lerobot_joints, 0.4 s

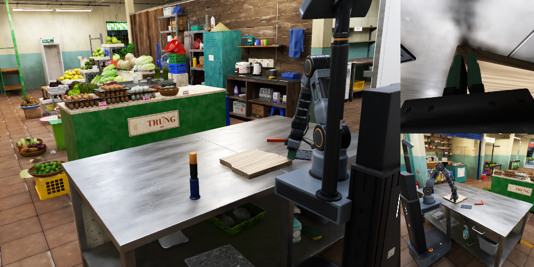R joints 27 24 132 27 20 -82, 380 -132 810, 15 9 -98, -51 86 1, 6. Torso joints 455. Base. Camera -700 1111 1415, 81 -51 -28, -54 -84 -4
{"j1.pos": 27.4, "j2.pos": 24.1, "j3.pos": 132.5, "j4.pos": 26.7, "j5.pos": 20.0, "j6.pos": -82.4, "grip.pos": 6, "t1.pos": 455.0, "forward.pos": 0.0, "left.pos": 0.0, "turn_left.pos": 0.0}

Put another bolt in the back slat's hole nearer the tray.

{"j1.pos": 27.3, "j2.pos": 24.9, "j3.pos": 132.4, "j4.pos": 27.2, "j5.pos": 19.2, "j6.pos": -82.8, "grip.pos": 0, "t1.pos": 455.0, "forward.pos": 0.0, "left.pos": 0.0, "turn_left.pos": 0.0}
